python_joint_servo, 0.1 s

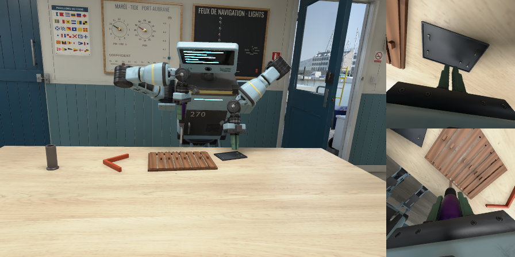R joints 147 44 -92 123 112 -93 19, 403 -170 962, 0 -1 -100, 86 -50 0, 34. L joints 160 17 -134 129 78 -51 131, 439 107 813, 33 1 -94, -34 93 -10, 8. Torso joints 309. Base. Camera 1620 -242 1194, -97 11 -23, 10 99 4
right.servo_j([2.567, 0.776, -1.612, 2.148, 1.955, -1.625, 0.334])
right.gripper.move(0.034)
left.servo_j([2.793, 0.303, -2.343, 2.259, 1.367, -0.882, 2.279])
left.gripper.move(0.008)
torso.move(0.309)
base.move(0.000, 0.000, 0.000)

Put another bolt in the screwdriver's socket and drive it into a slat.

right.servo_j([2.580, 0.775, -1.620, 2.146, 1.962, -1.623, 0.330])
right.gripper.move(0.000)
left.servo_j([2.744, 0.331, -2.330, 2.288, 1.298, -1.011, 2.218])
left.gripper.move(0.009)
torso.move(0.308)
